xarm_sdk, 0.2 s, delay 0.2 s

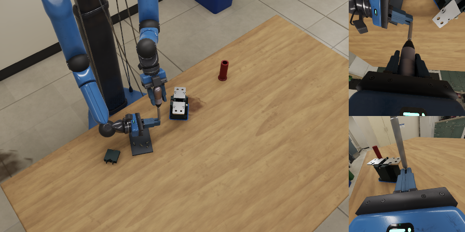R 512 -86 93, 43 90 -12, 90 -43 0, 3. L 524 -79 258, 45 -14 -88, 27 96 -1, 39. Base. Camera 1242 -577 1359, -45 37 -81, 64 77 -1
right.set_servo_cartesian([512.4, -85.9, 93.4, 178.7, -83.3, 65.9])
right.set_gripper_position(26)
left.set_servo_cartesian([524.0, -78.7, 258.0, -179.3, 27.8, 164.7])
left.set_gripper_position(351)
base.move(0.0, 0.0, 0.0)

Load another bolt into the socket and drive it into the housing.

right.set_servo_cartesian([512.2, -85.9, 94.2, 178.3, -83.4, 66.4])
right.set_gripper_position(0)
left.set_servo_cartesian([523.4, -77.9, 254.0, -179.3, 27.8, 164.7])
left.set_gripper_position(9)
